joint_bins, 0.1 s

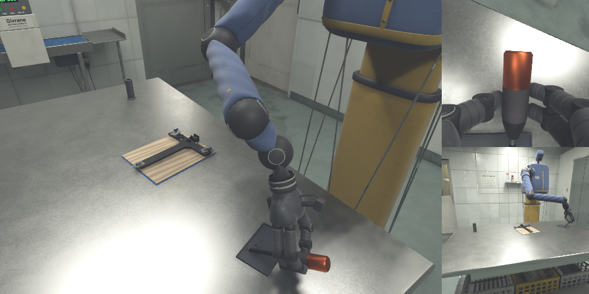R joints 50 9 -79 80 -60 -25 123, 657 265 74, -1 44 -90, 95 29 13, 28, tips 0 -26 176, 15 24 178, -15 25 178. Torso joints 941. Base. Camera 1064 524 669, -48 -69 -54, -82 57 0

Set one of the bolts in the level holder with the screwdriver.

129 129 127 129 126 131 124 22 128 128 128 128 128 128 128 128 128 128 128 128 128
